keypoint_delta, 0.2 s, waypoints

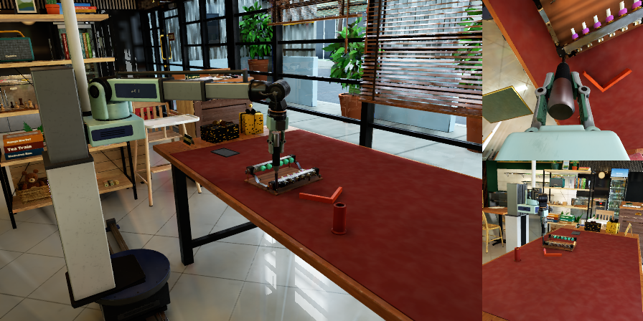R 119 402 1359, -5 99 11, 97 2 23, 29. Base. Camera 593, -1 31 95, 100 4 0

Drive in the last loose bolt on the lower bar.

R500501500528500507472498493
